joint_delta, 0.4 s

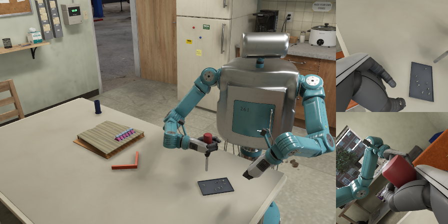R joints 33 36 -23 94 124 -73 16, 418 -106 228, -65 76 -2, 76 65 -7, 0, tips 34 65 102, 20 39 66, 6 39 66. L joints 65 13 -37 75 70 -99 34, 511 36 178, -66 -34 -68, -74 44 50, 14, tips 15 -26 124, 15 -68 125, 7 -44 74. Torso joints 268. Base. Camera 1511 103 899, -83 -35 -43, -37 93 -3

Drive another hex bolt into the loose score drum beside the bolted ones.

R500502501503499501500500t499502499i501509491m500508492 L500499499500499500501499t500500500i500500500m500500500 B506529518
